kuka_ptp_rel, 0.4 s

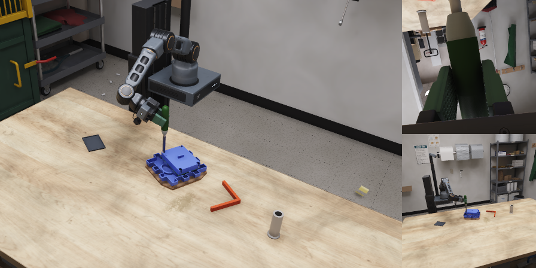R joints 82 55 63 65 84 61, 302 -544 986, 88 23 -42, -25 97 0, 30. Torso joints 480. Base. Camera 1179 -1848 1964, -39 74 -55, 85 51 8

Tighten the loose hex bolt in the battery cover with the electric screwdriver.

PTP_REL {A1 0.01, A2 0.80, A3 0.07, A4 0.08, A5 -0.36, A6 -0.79}
GRIP(0.2)
